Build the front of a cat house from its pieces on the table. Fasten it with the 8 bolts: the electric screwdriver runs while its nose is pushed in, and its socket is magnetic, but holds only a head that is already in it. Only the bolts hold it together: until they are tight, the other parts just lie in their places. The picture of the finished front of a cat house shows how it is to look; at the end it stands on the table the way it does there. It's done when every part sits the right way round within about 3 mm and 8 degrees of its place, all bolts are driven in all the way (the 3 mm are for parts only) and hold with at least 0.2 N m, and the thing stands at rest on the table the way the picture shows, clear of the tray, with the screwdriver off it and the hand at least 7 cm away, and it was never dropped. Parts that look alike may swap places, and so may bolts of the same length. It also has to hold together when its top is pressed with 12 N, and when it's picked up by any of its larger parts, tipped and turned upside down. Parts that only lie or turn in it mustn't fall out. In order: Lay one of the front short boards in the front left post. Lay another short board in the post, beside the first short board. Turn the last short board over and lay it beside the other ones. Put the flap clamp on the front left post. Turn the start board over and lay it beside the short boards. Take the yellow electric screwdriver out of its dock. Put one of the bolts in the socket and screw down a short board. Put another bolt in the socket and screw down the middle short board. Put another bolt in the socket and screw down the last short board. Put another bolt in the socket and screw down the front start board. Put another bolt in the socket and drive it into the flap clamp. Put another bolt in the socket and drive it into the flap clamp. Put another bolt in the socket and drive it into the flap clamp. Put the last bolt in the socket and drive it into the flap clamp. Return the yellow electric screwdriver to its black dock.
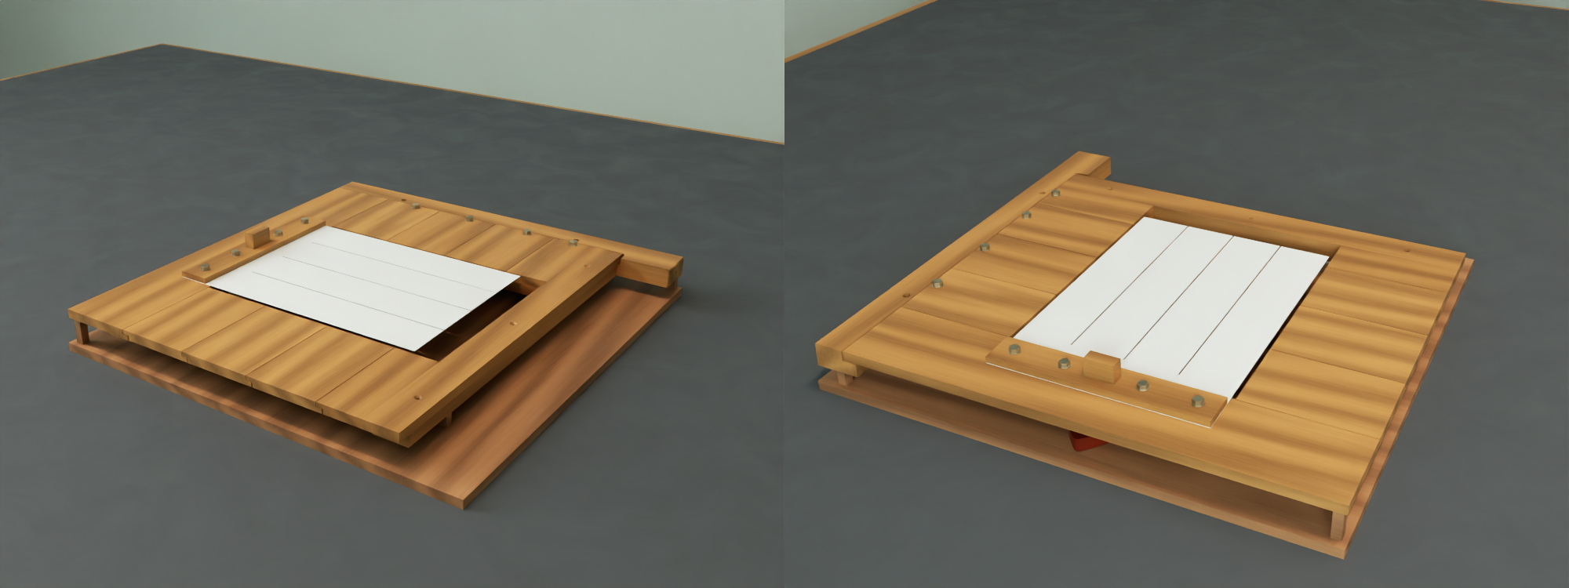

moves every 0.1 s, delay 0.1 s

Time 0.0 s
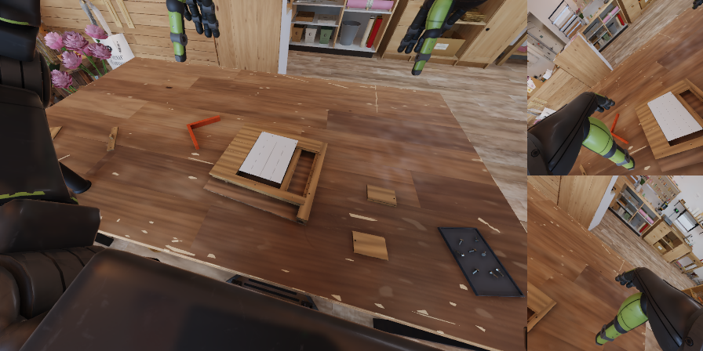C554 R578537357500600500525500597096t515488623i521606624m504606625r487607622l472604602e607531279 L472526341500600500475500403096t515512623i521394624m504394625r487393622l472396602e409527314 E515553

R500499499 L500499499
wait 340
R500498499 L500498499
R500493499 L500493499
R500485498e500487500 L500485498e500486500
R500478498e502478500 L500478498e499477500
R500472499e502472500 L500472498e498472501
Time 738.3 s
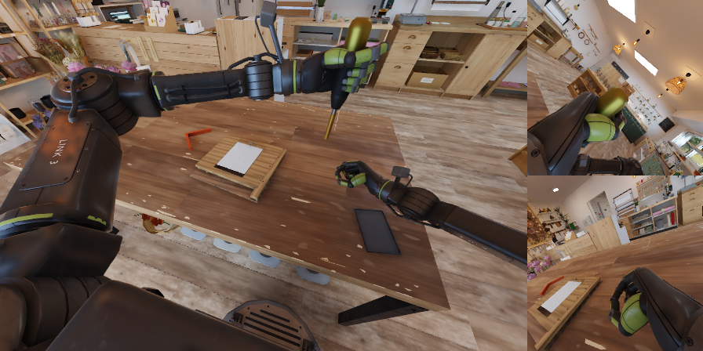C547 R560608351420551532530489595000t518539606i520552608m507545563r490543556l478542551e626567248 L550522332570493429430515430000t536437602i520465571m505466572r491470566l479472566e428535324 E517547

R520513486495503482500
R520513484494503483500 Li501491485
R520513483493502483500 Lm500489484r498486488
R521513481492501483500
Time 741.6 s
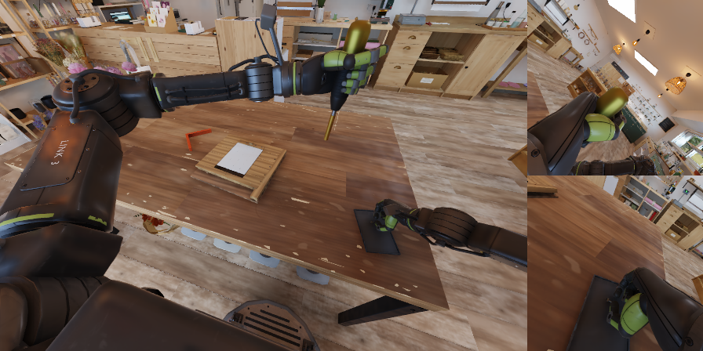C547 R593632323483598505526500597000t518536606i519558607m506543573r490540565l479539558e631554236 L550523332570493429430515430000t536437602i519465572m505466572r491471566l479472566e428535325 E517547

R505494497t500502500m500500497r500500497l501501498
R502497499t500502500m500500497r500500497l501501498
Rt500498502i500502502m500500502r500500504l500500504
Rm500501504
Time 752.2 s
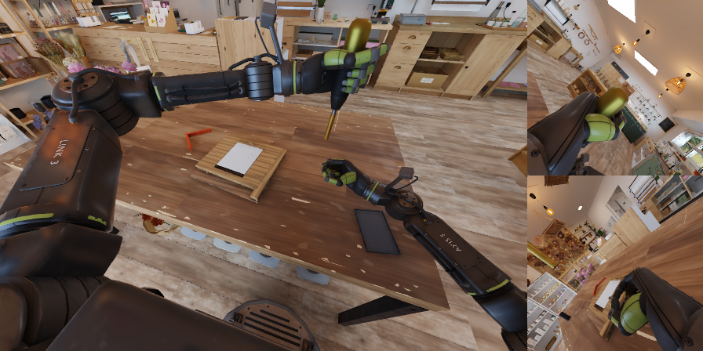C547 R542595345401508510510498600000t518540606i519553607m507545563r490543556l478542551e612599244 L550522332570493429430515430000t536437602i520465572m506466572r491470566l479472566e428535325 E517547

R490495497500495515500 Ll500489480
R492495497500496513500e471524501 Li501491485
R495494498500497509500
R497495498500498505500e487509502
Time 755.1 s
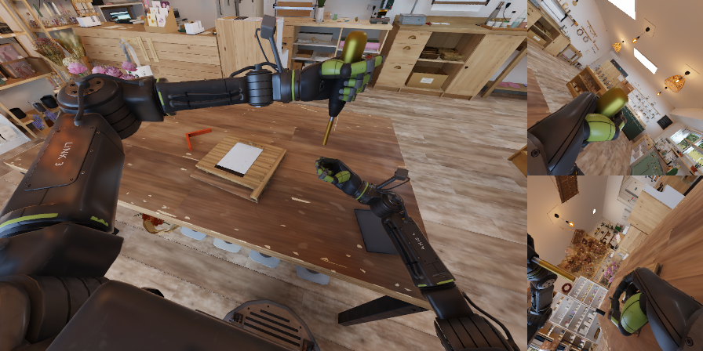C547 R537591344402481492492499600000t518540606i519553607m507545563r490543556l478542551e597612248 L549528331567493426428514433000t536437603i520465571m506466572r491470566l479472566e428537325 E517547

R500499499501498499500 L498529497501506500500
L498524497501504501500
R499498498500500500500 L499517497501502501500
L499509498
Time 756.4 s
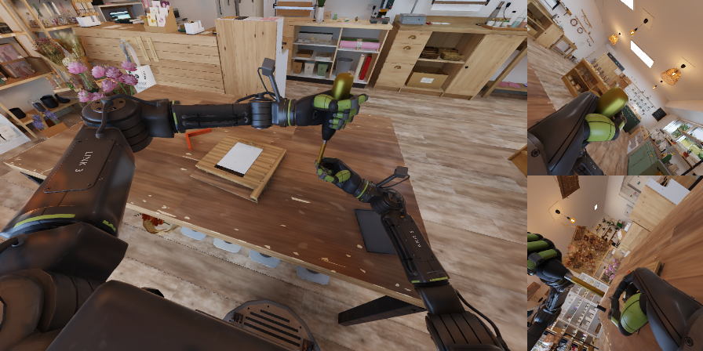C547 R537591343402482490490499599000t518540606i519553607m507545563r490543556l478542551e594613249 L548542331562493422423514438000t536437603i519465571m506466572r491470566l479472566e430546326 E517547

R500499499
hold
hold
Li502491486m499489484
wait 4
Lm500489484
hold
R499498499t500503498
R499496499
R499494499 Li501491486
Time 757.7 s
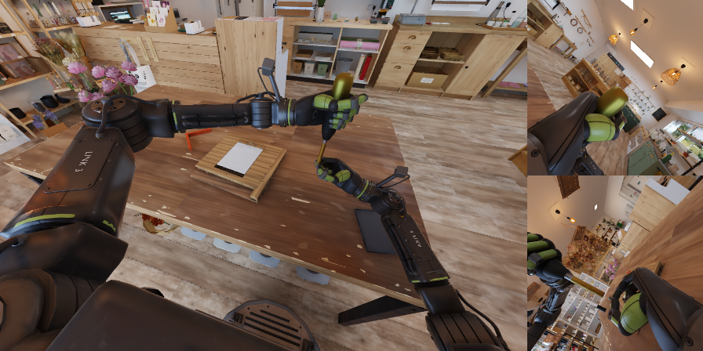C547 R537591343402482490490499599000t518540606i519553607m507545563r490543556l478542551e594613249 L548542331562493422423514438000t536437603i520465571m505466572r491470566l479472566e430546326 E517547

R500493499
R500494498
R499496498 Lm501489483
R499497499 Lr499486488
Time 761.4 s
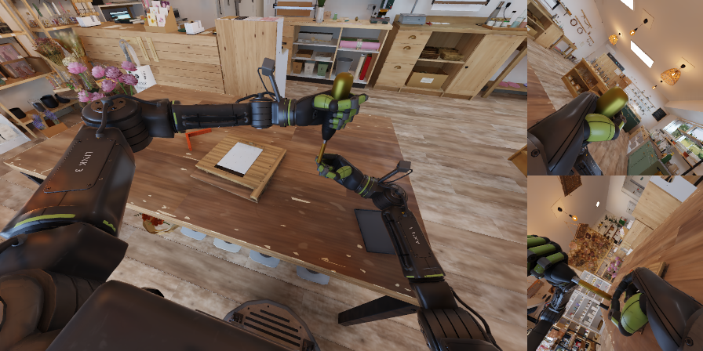C547 R537587343403482487487499599000t518540605i519553607m507545563r490543556l478542551e591614251 L548542331562493422423514438000t536437602i520465572m506466572r491470566l479472566e430546326 E517547

hold
hold
hold
Li501491485m500489483
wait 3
Li502492485
hold
hold
Lm499489484
hold
Li501492484
Lr498486488
hold
hold
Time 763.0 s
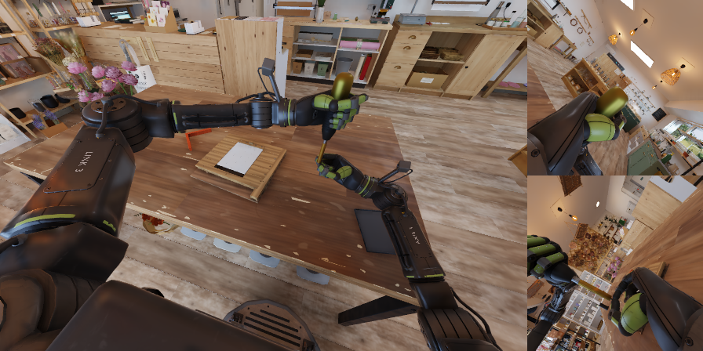C547 R537587343403482487487499599000t518540605i519553607m507545563r490543556l478542551e591614251 L548542331562493422423514438000t536437602i520465572m505466572r491470566l479472566e430546326 E517547

Lm500489483
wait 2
Rt500502499i500498499
Rt500499500i500501500
Rt500497500i500503500
Rt500495501i500505500 Lm501489483
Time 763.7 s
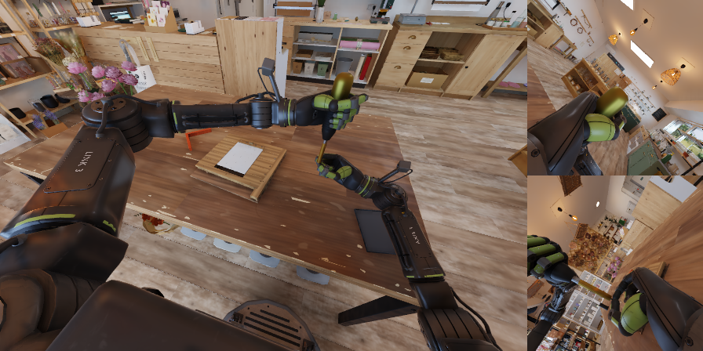C547 R537587343403482487487499599000t518540605i519553607m507545563r490543556l478542551e591614251 L548542331562493422423514438000t536437603i520465571m505466572r491470567l479472567e430546326 E517547

Rt500494500i499507500m500499503r500499502l500499501
Rt500495500m500499506r500499504l501497503 Ll499490480
Rt500497500r500497505l501498505
Ri499502501m500500506r500499506l500499503 Li502491485
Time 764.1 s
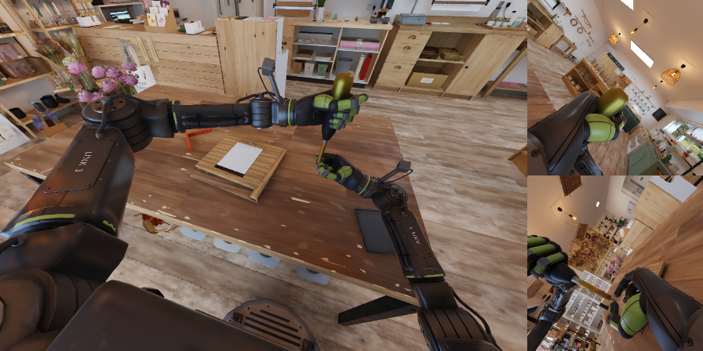C547 R537587343403482487487499599004t517533606i518560607m507544567r490541559l479540553e591614251 L548542331562493422423514438000t536437603i520465571m506466572r491470567l479472566e430546326 E517547

R501500499m500500506l500500502
R504502500m500500502r500500504l500500502
R509504502m499500502r500500502 Ll500489480
R513505506499501498500m499500502r500500502l500500502 Lm500489483
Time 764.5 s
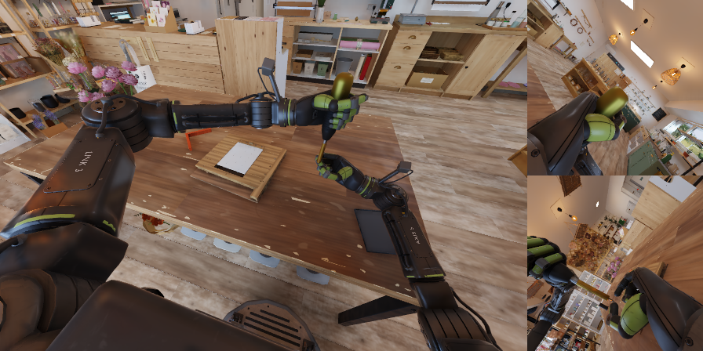C547 R538588344403481487487499599005t517533606i518562608m507544572r490540564l479539557e591614251 L548542331562493422423514438000t536437603i520465571m506466572r491470567l478472566e430546326 E517547

R515504513499503495500m500500502l500500502
R516501521498506492500r500500501
R515498529498509490500
R514496536497511487500l501500501
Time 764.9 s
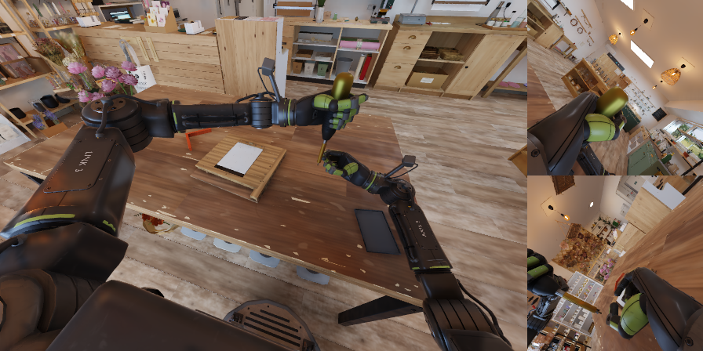C547 R545590351401489493493502600005t517533606i518562608m506544574r490540566l478539559e593611255 L548542331562493422423514438000t536437603i520465571m506466572r491470567l479472566e430546326 E517547

R512495540497512486500
R512494541497513485500
R512495541497514485500 Li501491485
R513494542498514486500
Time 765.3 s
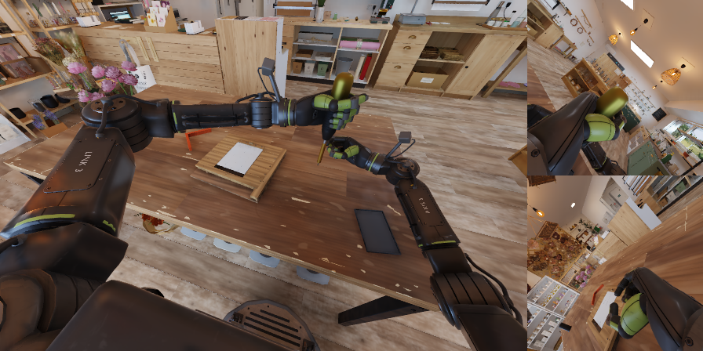C547 R551590370401510511511506599006t517533606i518562608m507544574r490540566l479539560e596601264 L548542330562493422423514438000t536437603i520465571m506466572r491470567l479472566e430546326 E517547

R512494542498513486500 Lr499486487
R511494541499513486500
R510495539499513486500
R509496537499512487500 Li501491486
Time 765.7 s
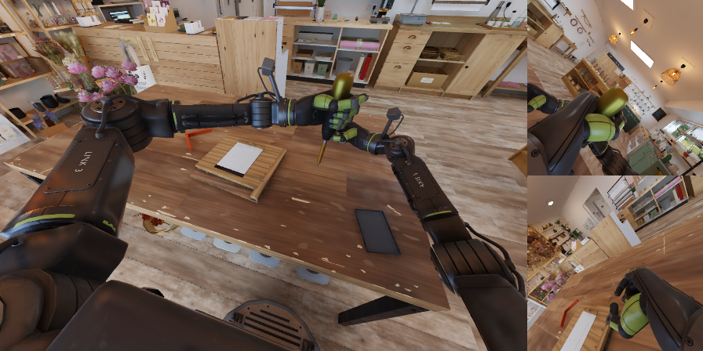C547 R556589388409530528531504595006t517533606i518562608m507544574r490540566l479539560e595589275 L548542330562493422423514438000t536437603i520465571m506466572r491470566l479472566e430546326 E517547

R508496530500510489500
R505497520500507492500
R502498510
R500498503
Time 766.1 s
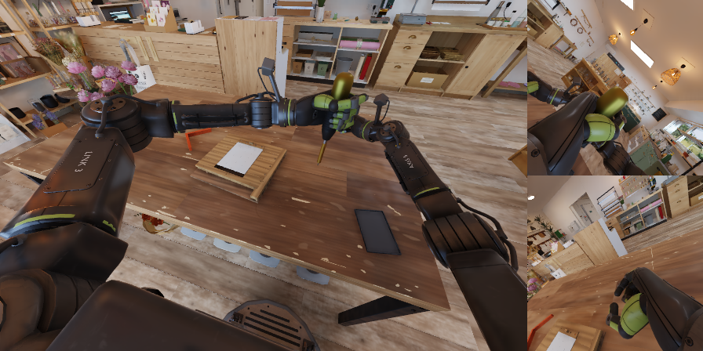C547 R560588400418542538542500591006t517533606i518562608m507544574r490540566l479539560e590579283 L548542330562493422423514438000t536437603i519465572m506466572r491470566l479472566e430546326 E517547

Lm499489483r498486488
hold
hold
hold
L500496499m500489483
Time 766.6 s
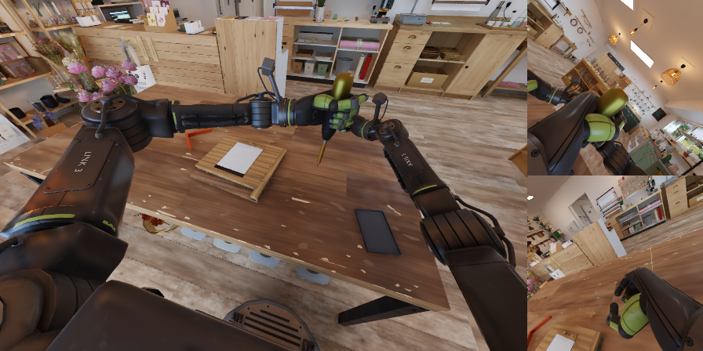C547 R560588401418542539542500591006t517533606i518562608m507544574r490540566l479539560e589578284 L548542330562493422423514438000t536437603i519465572m505466572r491470566l479472566e430546326 E517547

L500492498
L500491498
hold
hold
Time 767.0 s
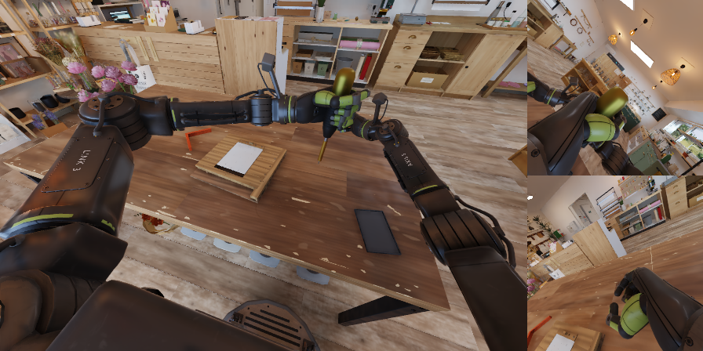C547 R560588401418542539542500591006t517533606i518562608m507544574r490540566l479539560e589578284 L548540330562493422423514438000t536437603i519465572m505466572r491470566l479472566e430545326 E517547

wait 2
Lm501489483
L500498500l500489479
L499497508501497500500
L497496521501493500500e499496500
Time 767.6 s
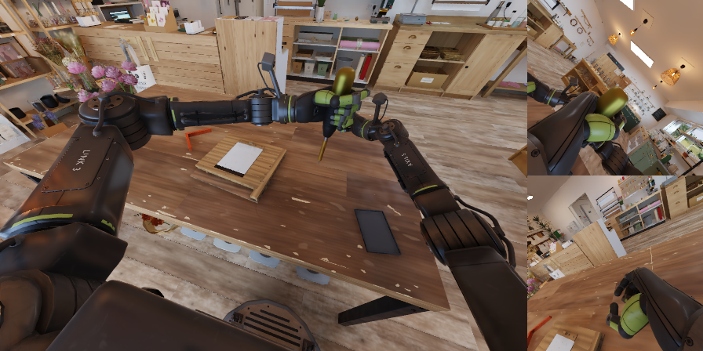C547 R560588401418542539542500591006t517533606i518562608m507544574r490540566l479539560e589578284 L548540331562493422423514438000t536437603i519465572m506466572r491470566l479472566e430544326 E517547

Re498500501 L494495537500487500500e498492499
L491495553500481500500e497490498
L485500566501476501500e495494497
L477500575501472500500m500489483e493497498
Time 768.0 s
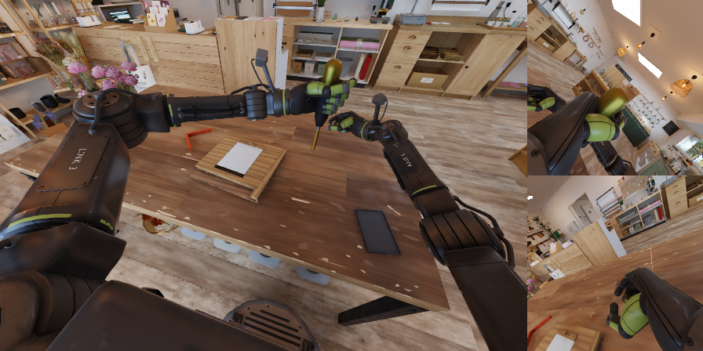C547 R560589401418542538542500591006t517533606i518562608m507544574r490540566l479539560e589579284 L547539347575492434436514425000t536437603i519465572m506466572r491470566l479472566e428543326 E517547

L469509579500469501500e492505499
L465513576501469501500e493512499
L462519568501472501500e494520500
L463520559500475500500i502491486e495523500
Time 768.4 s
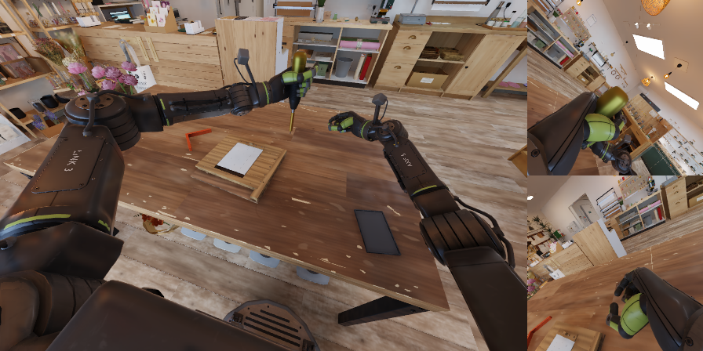C547 R560588401418542539542500591006t517533606i518562608m507544574r490540566l479539560e589578284 L536542381595492471472515405000t536437603i519465571m506466572r491470566l479472566e425544324 E517547

Re498498501 L464518550500477500500e497523500
L465523542500479501500e498526499
Re499502501 L465522537500481501500e499525499
L465519535500482500500l500489480e501520499
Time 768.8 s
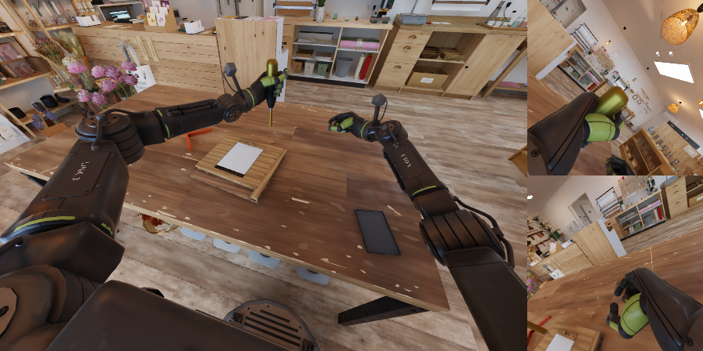C548 R560590401418542538542500591006t517533606i518562608m507544574r490540566l479539560e589579284 L520553405600493504505515401000t536437603i520465571m506466572r491470566l479472566e423555324 E517547

L462526534500482500500
L457527534501481500500e504518499
L454532533500480501500m499489483
L458528527500483501500
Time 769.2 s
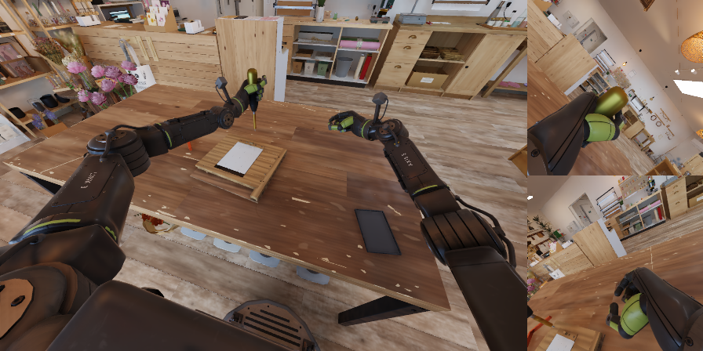C547 R560588401418542539542500591006t517533606i518562608m507544574r490540566l479539560e589578284 L503563422595492530531515406000t536437603i520465571m506466572r491470566l479472566e423563323 E517547

L468522518500487500500i501491486
L479513509500492500500
L491505503500496501500
Lm500489483
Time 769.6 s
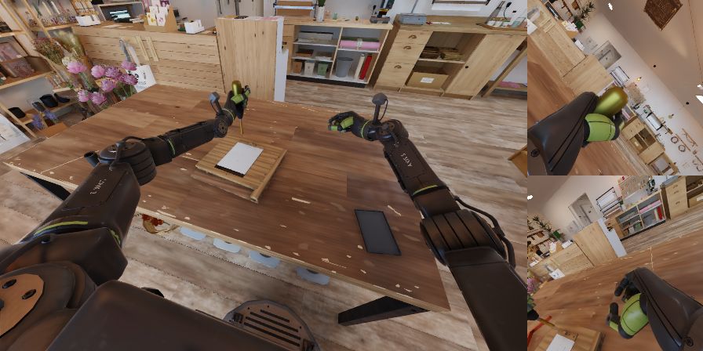C548 R560589401418542538542500591006t517533606i518562608m507544574r490540566l479539560e589578284 L488574432588491547548515414000t536437603i520465571m505466572r491470566l479472566e424569322 E517547

hold
L501498498499500501500
hold
hold
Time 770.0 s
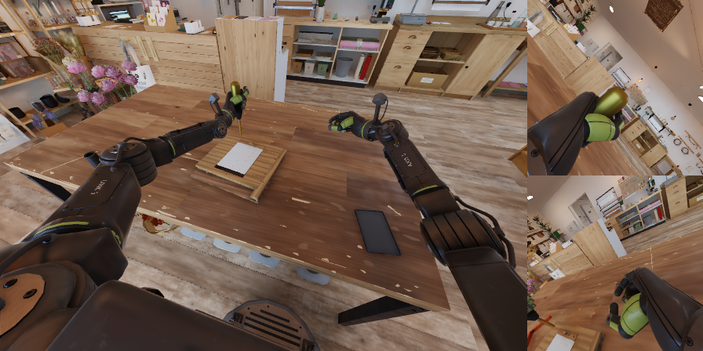C548 R560589401418542539542500591006t517533606i518562608m507544574r490540566l479539560e589578284 L487574432587492548549515414000t536437603i520465571m505466572r491470566l479472566e424569322 E517547

L501499497499500501500
L501501496498499501500
L501505496e502500501
L501507497499500500500r498486487
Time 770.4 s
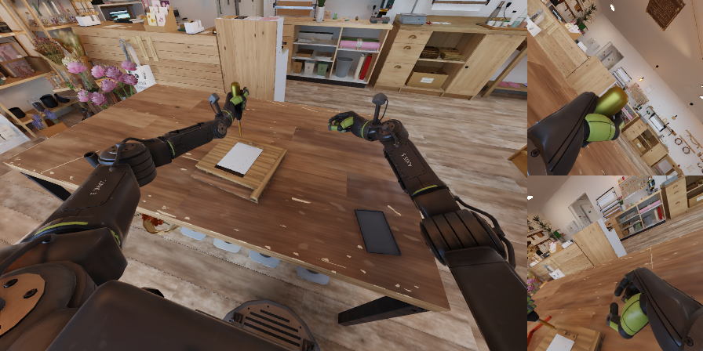C548 R560589401418542538542500591006t517533606i518562608m507544574r490540566l479539560e589578284 L487575432587493549550514414000t536437603i520465571m505466572r491470566l479472566e423569322 E517547

L501505498
L501502498
hold
Lm501489483
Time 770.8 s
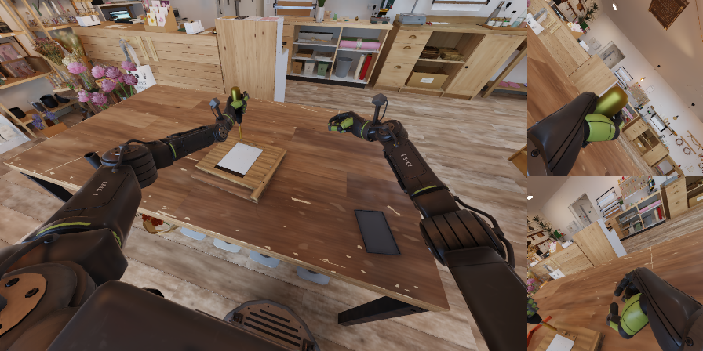C548 R560589401418542539542500591006t517533606i518562608m507544574r490540566l479539560e589579284 L487579432587492549550513414000t536437603i520465571m505466572r491471566l479472566e424570322 E517547

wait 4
Lm500489483l499489480
Lr498486488
hold
hold
hold
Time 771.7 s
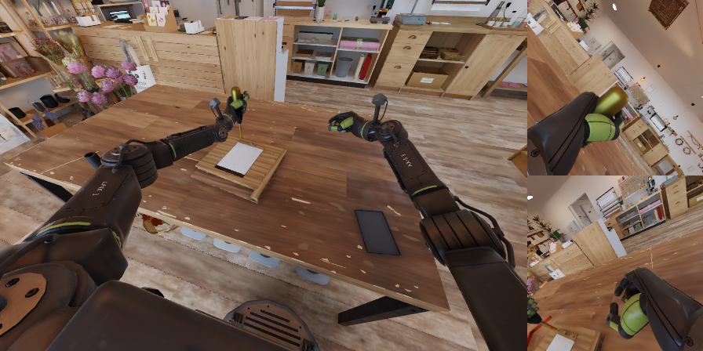C548 R560589401418542539542500591006t517533606i518562608m507544574r490540566l479539560e589579284 L487579432587492549550513414000t536437603i520465571m506466572r491470566l479472566e424570322 E517547

hold
Ll500489480
hold
L500499499
L499500501r499486488
L499501501
Lm499489483
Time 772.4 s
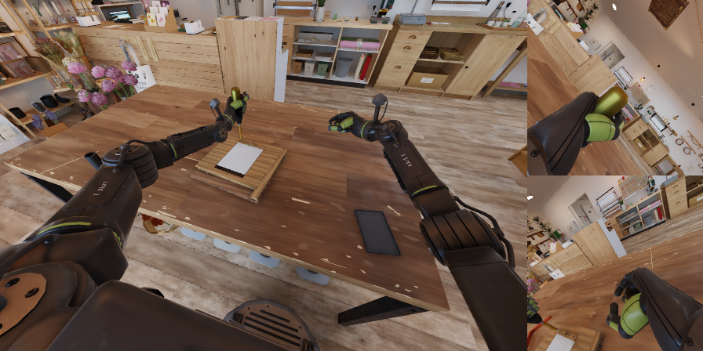C548 R560589401418542539542500591006t517533606i518562608m507544574r490540566l479539560e589579284 L487579432587492549550513414000t536437603i520465571m506466572r491470566l479472566e425571322 E517547

L500499498
L500499498
L500500498
hold
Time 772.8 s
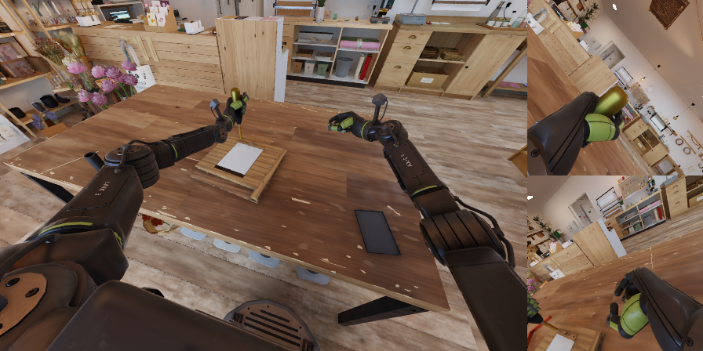C548 R560589401418542538542500591006t517533606i518562608m507544574r490540566l479539560e589579284 L486580433587492549550513414000t536437603i520465571m505466572r491470566l479472566e425571322 E517547

Lm500489483
hold
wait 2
L501499498e504522495
hold
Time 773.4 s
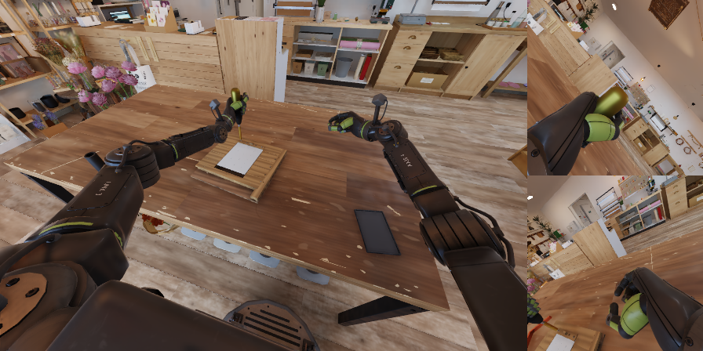C547 R560589401418542539542500591006t517533606i518562608m507544574r490540566l479539560e589579284 L487580433587493549549513414000t536437603i520465571m505466572r491470566l479472566e425571323 E517547

L498497499r498486488
L500492498
L501492497
L501492498
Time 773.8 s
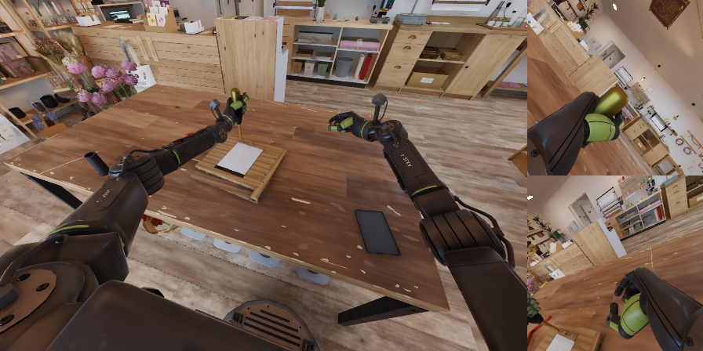C548 R560589401418542538542500591006t517533606i518562608m507544574r490540566l479539560e589579284 L486580433587492549550513414000t536437603i520465571m505466572r491470566l479472566e426577321 E517547

hold
hold
hold
Lm501489483
